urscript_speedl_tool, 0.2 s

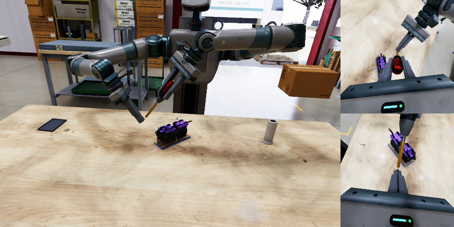R -115 434 828, 56 83 -3, -5 0 -100, 2. L -15 308 822, -57 82 3, -54 -40 74, 30. Base. Camera 527, 2 44 90, 100 -4 0

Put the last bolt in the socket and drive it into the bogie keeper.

speedl(in_tool([0.019, 0.000, -0.010, 0.00, 0.00, 0.00]), a=5) # right
rq_move(255) # right
speedl(in_tool([0.000, 0.000, 0.000, 0.00, 0.00, 0.00]), a=5) # left
rq_move(215) # left
set_base([0.000, 0.000, 0.00])
